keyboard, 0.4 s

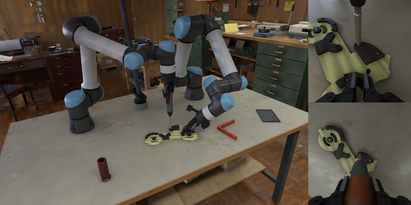R 49 474 1021, 0 100 -1, 38 1 92, 35. L 137 644 983, -66 69 30, 42 0 91, 10. Camera 1445, -3 44 90, 100 7 0

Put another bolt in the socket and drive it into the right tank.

R> d1 f3 x34
